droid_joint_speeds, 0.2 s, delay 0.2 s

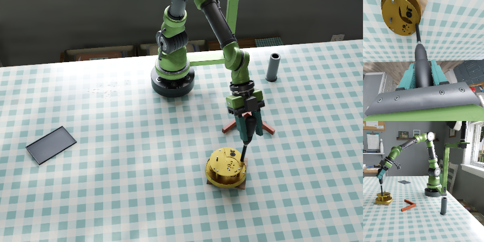R joints -31 10 -8 107 -15 32 4, 460 187 981, 55 16 -82, -28 96 0, 39. Camera 1229 -98 1974, -64 7 -76, 11 99 0

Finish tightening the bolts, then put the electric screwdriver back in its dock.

[0.01, 0.01, 0.00, 0.04, 0.02, -0.06, 0.00, 0.69]
